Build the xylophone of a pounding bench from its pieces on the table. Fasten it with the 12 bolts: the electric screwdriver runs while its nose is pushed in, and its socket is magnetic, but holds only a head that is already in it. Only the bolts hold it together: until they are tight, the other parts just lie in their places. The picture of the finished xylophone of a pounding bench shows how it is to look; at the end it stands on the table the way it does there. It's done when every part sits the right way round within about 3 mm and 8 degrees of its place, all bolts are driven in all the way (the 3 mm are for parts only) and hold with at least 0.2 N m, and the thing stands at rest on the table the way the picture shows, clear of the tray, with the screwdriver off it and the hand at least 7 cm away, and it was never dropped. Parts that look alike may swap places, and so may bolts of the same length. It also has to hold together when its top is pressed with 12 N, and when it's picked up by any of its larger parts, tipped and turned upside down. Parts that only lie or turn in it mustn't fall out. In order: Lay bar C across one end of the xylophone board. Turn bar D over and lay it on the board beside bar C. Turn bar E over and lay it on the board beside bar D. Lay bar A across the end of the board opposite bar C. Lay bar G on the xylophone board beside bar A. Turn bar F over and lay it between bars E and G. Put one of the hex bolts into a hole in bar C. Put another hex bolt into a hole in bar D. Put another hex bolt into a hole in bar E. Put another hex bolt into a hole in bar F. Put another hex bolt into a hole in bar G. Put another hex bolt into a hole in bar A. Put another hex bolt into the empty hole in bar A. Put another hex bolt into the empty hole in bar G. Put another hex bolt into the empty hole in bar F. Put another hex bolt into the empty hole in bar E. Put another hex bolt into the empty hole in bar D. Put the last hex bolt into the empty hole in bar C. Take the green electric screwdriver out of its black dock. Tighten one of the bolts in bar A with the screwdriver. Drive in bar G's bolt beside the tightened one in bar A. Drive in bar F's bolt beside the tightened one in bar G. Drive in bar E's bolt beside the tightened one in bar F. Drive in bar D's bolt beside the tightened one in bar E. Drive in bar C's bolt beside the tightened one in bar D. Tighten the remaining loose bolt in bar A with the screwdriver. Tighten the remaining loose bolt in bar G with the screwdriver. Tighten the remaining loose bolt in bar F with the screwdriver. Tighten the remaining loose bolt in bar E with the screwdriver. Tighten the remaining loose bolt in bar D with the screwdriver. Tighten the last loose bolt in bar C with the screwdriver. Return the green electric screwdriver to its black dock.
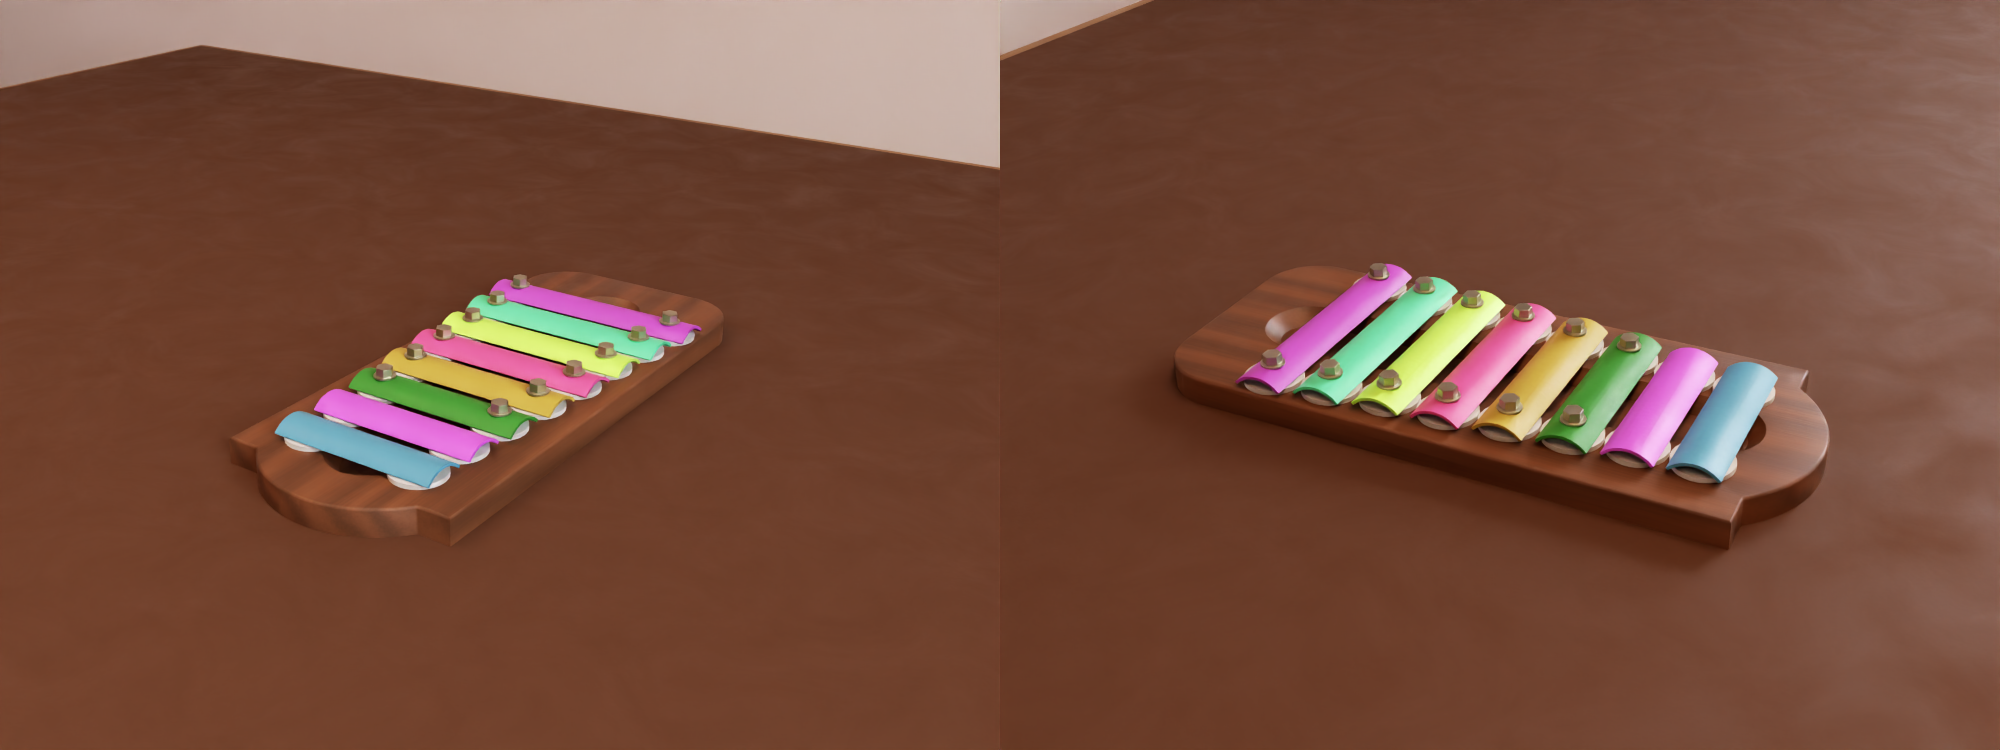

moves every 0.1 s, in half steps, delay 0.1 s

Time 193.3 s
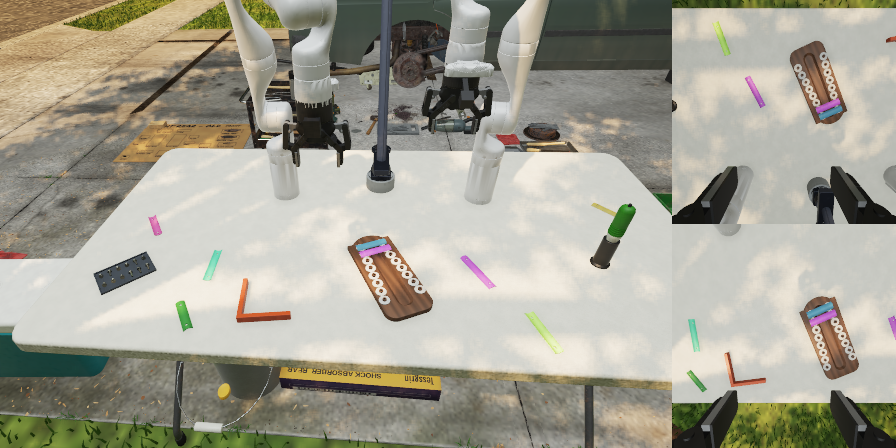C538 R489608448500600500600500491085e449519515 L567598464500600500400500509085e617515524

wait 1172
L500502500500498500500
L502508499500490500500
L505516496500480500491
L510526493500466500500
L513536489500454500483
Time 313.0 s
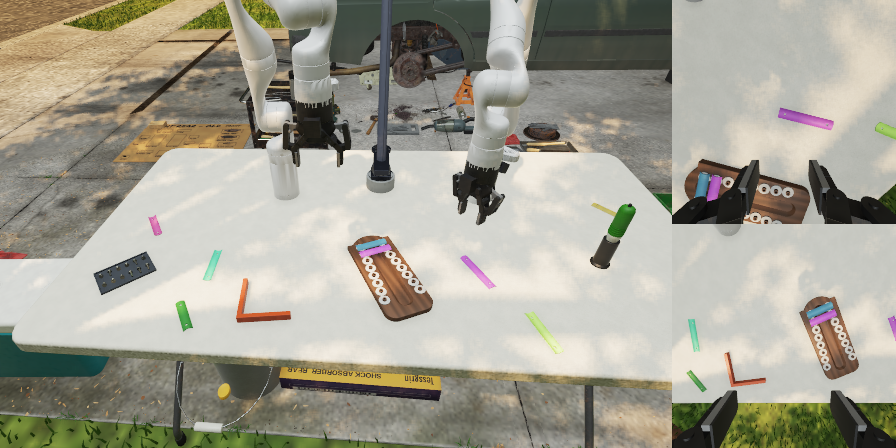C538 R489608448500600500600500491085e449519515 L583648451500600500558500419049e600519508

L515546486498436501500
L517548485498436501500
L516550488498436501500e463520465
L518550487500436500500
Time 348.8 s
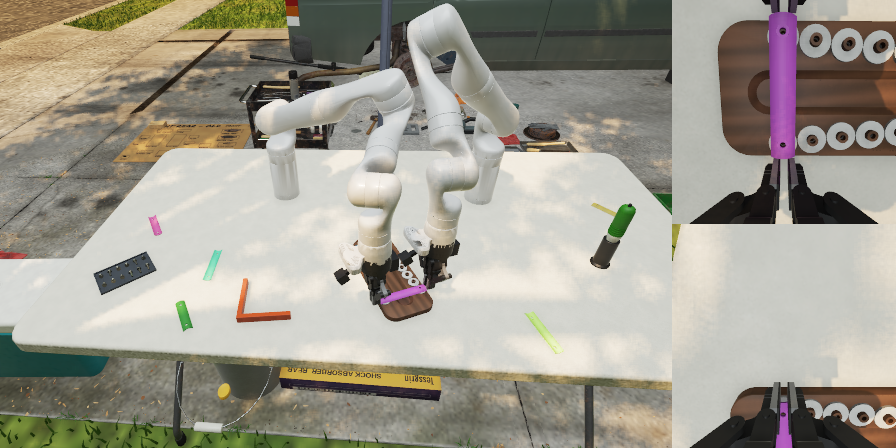C538 R521683415503600501467500595007e534584489 L556684428497600500467499594007e555549484

R508502503
R505502502e503508501 L497500499
L500500500
R500500500 L503500501
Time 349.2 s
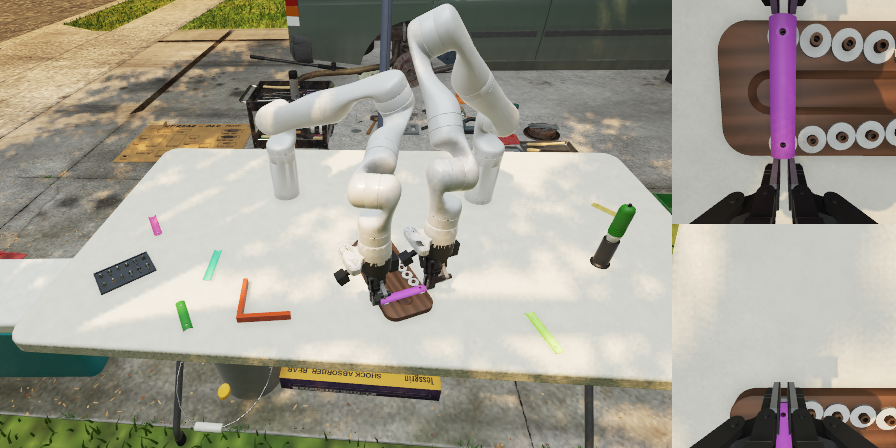C538 R521684415503600501467500595007e534584489 L556684428497600499467499594007e555549484

R497498499 L505500502
R494498496 L507500501
R491498495500500500511 L509498500500500500511
R492490497 L508490503
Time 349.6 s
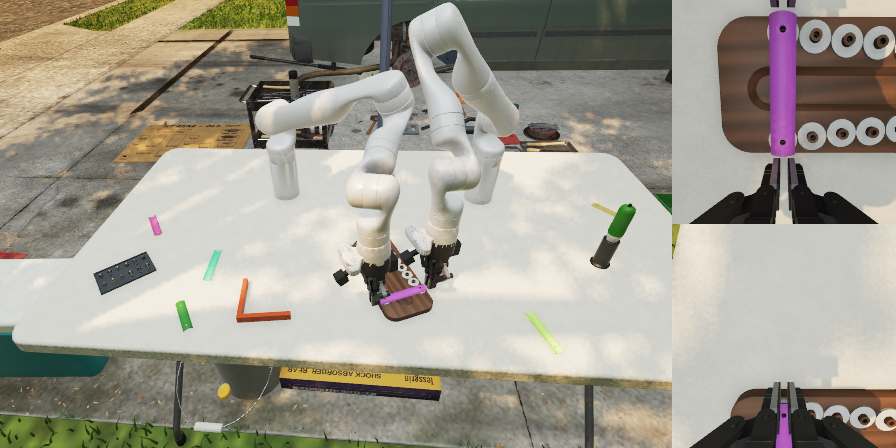C538 R520684414504600501467500594007e534585489 L557684428496600499467500594007e556549484

R493478499500500500523 L508480503500500500523
R494470496 L507472501
R495474498 L507472501
R497482499 L504480503
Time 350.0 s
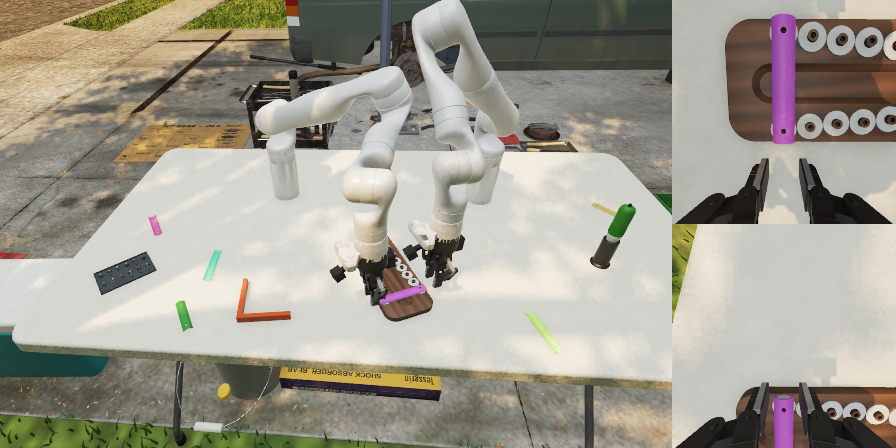C538 R518679414504600501467500594030e533582488 L559680428496600499467500594030e557546486

L501494502
hold
hold
hold
hold
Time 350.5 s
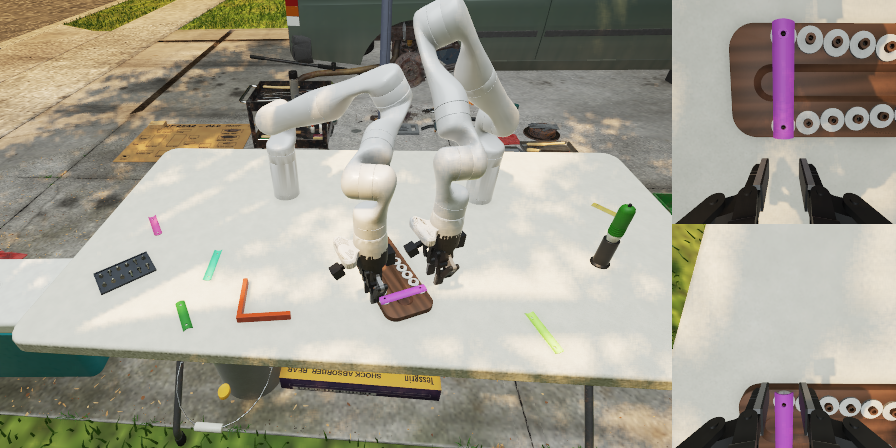C538 R518678414504600501467500594030e532581488 L559678428496600499467499594030e558545487

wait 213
R498496501 L500498500
R496486500 L505492502
R488476503500498500503 L511484504
R466474512500490500500 L526482507
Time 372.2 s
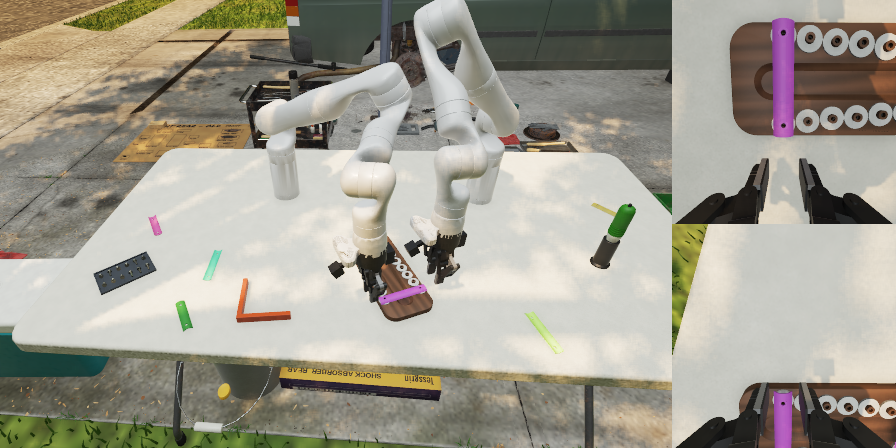C538 R518677414504600501467500594030e532580489 L560678429496600499467499594030e559544487

R438478524500480500507 L537484513
R417482530500474500500e463438502 L549490514
R408484534500472500503e440412500 L546496516
R405486538501470502500e427406500 L537500513
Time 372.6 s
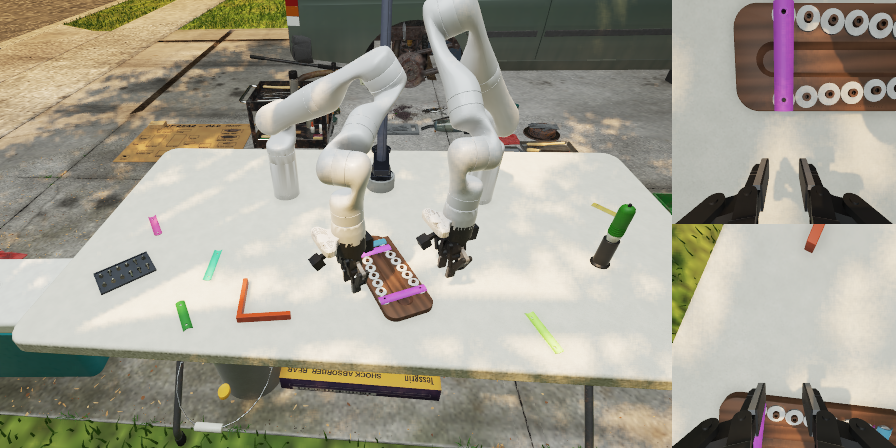C538 R504672419504600501453501588040e528571489 L568674431496600499467500594030e563540488

R405488538499470503500 L522500509
R409492536499470503500
R406496535499470503500 L504500500
R404498536501470502500
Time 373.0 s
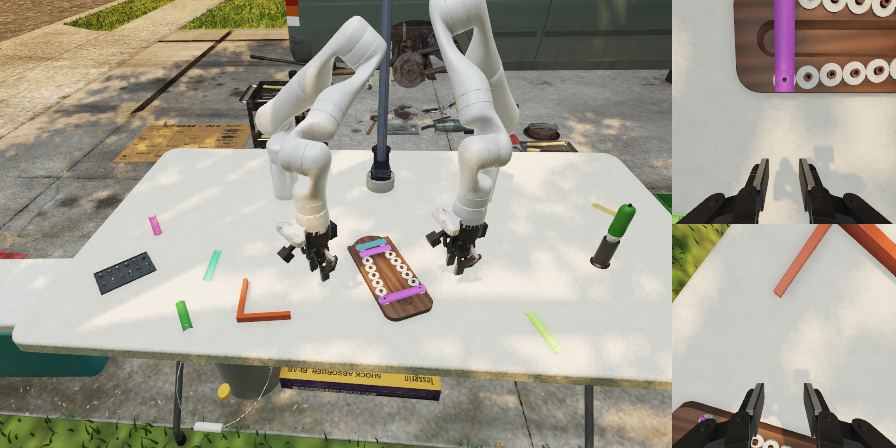C538 R484670427502600501435500576040e514555489 L572674433496600499467499594030e566539488

R404498536500472500503
R404498536498472501500e449468492
R407500537499470503500
R407502537501470502500
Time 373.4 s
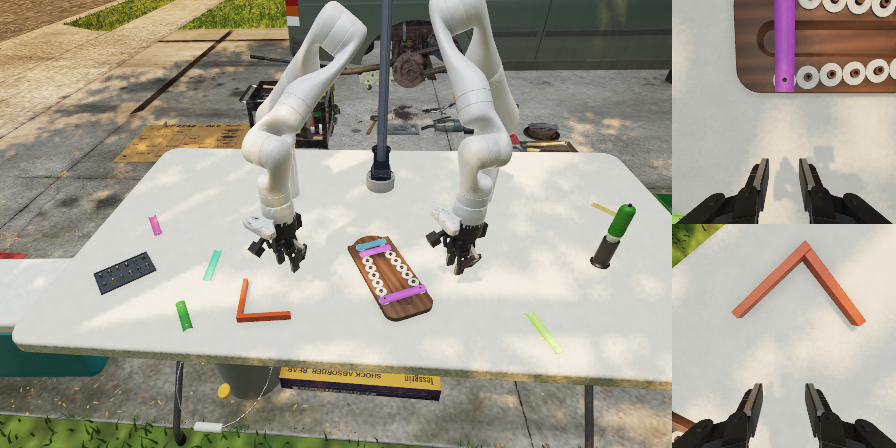C538 R464669434502600501420501560043e503548488 L572674433496600499467499594030e566539488

R404502536500470500500
R402504537498470501500e414464493
R404506536498470501500e393456499
R404510536499472503504e379458504
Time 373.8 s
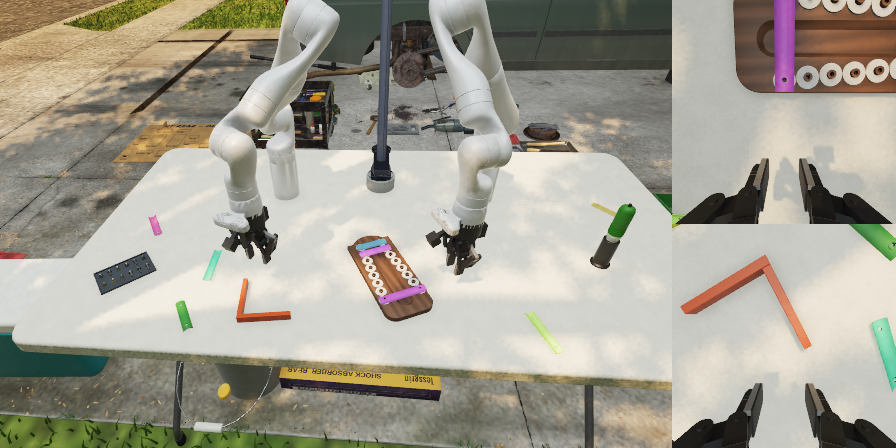C538 R444671442501600501409501541043e488541485 L572674433496600499467499594030e566539488

R404512536498472501500e376464505
R407516537498470501500e377474507
R406518535498470501500e380482510
R416520533500474500497
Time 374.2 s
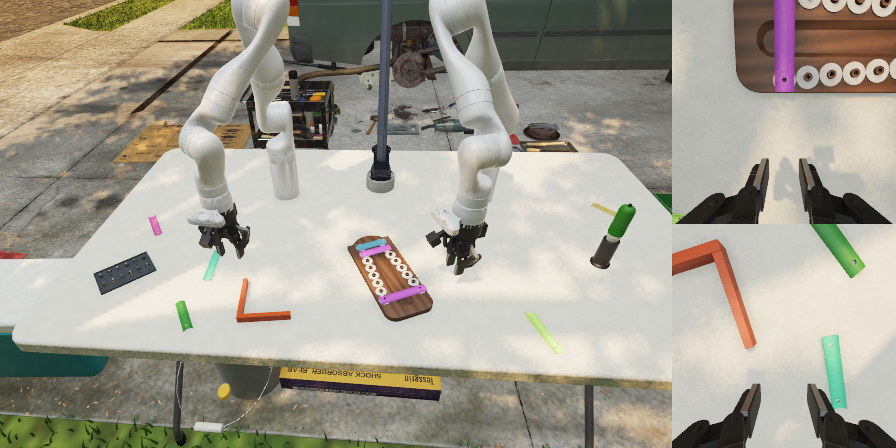C538 R424674450500600500402500520047e462534486 L572674433496600499467499594030e566539488

R423518529498478501500
R444516521498482501500
R461512515500488500500
R483506506
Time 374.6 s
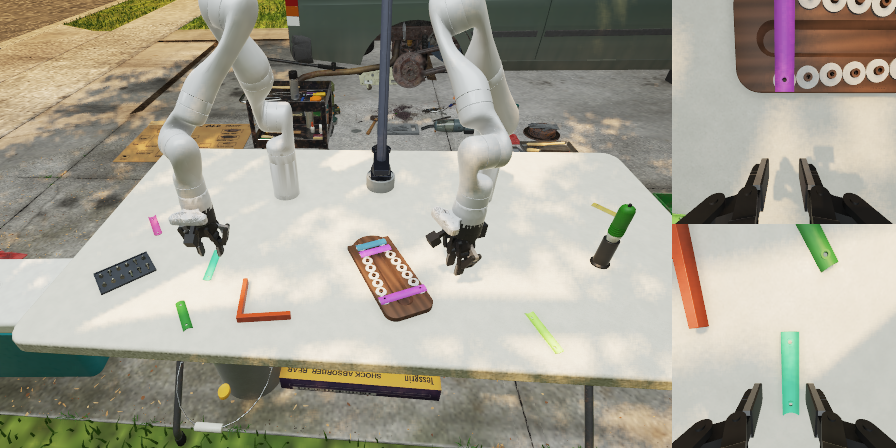C538 R410677455500600500400500504044e446533486 L572674433496600499467499594030e566539488

R492502502
hold
hold
hold
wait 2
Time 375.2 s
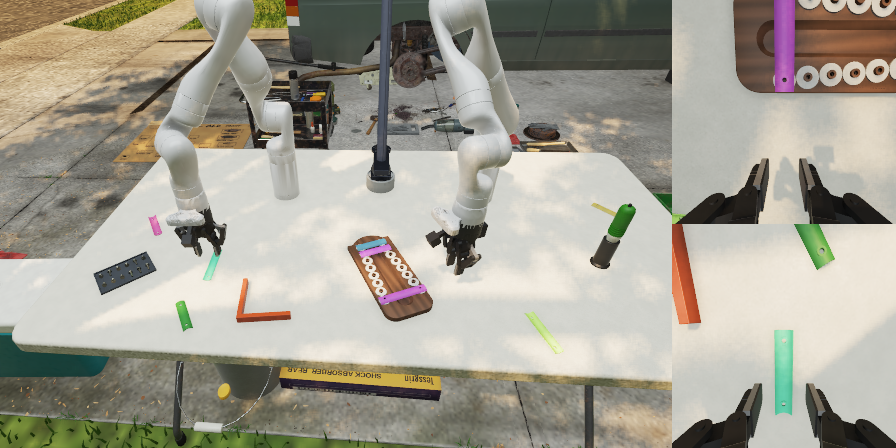C538 R408678456500600500400500503044e444534486 L572674433496600499467499594030e566539488

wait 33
R500500500500500500476
R501508502
R503518501
R506530504
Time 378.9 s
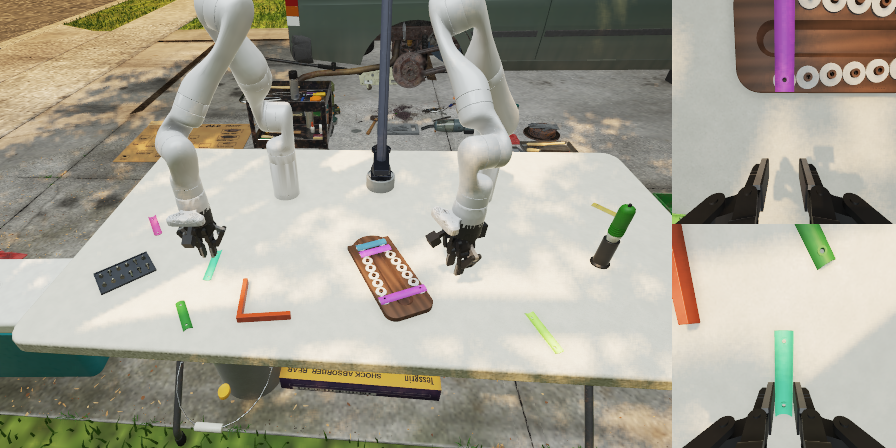C538 R408678455500600500400500503019e443534485 L572674433496600499467499594030e566539488

R508538503
R506536504
R504528503
R502516499
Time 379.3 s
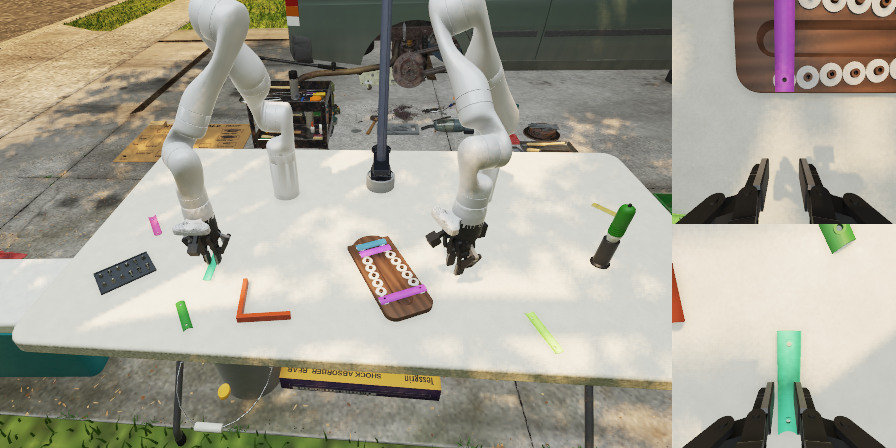C538 R410686456500600500400500503020e441538481 L572674433496600499467499594030e566539488

R500512500
R502508499
hold
hold
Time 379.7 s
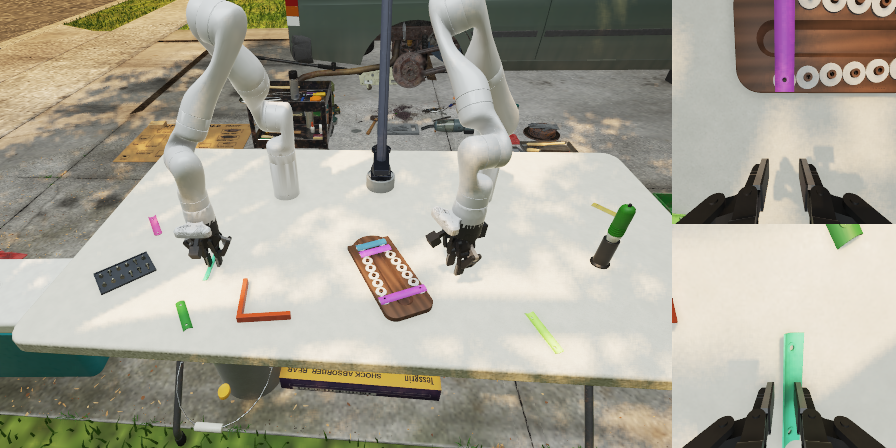C538 R410688456500600500400500503020e440539480 L572674433496600499467499594030e566539488

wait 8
R498502501
R498500501
R496498500
R491498500
R487498502
R487500502499500498500
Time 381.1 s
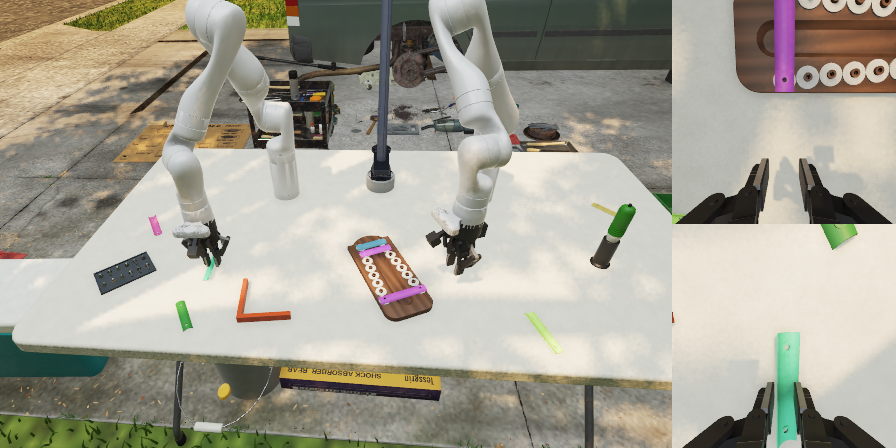C538 R409688456500600500400500503020e439539480 L572674433496600499467499594030e566539488

R489500501499500494500
R488502499499500494500
R489502501499500494500
R494504501
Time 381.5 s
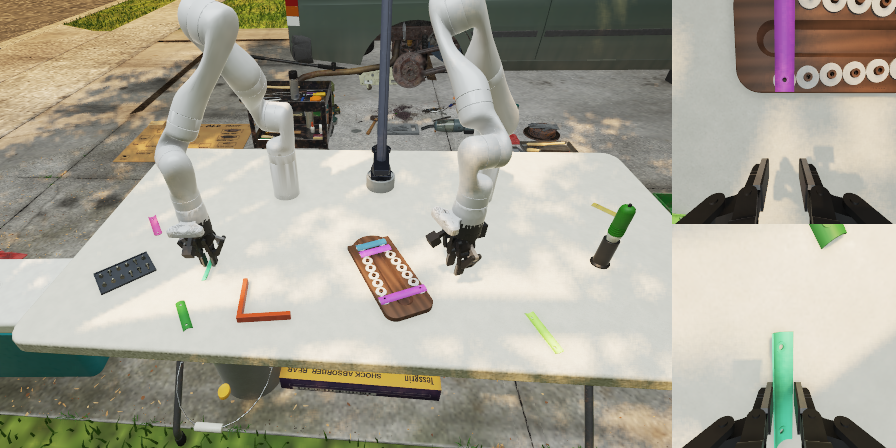C538 R407688456503600500400503503020e435539480 L572674433496600499467499594030e566539488

R494502501
hold
hold
R500502500500500500487
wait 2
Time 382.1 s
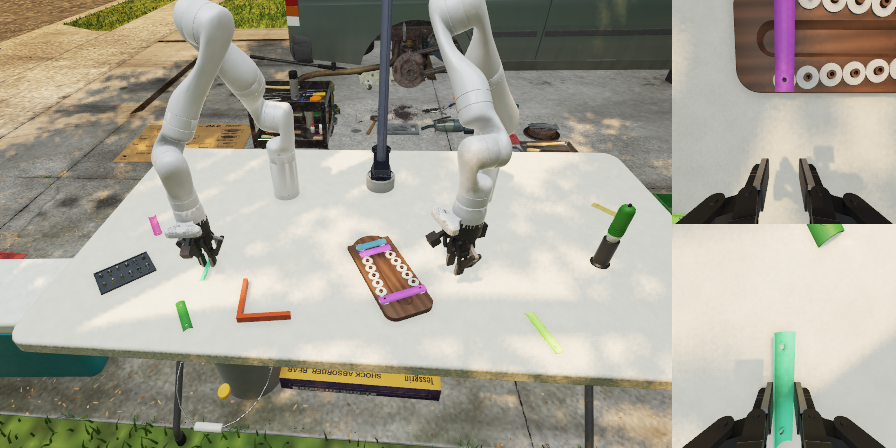C538 R406688456505600499400505503020e433540480 L572674433496600499467499594030e566539488

hold
hold
hold
hold
hold
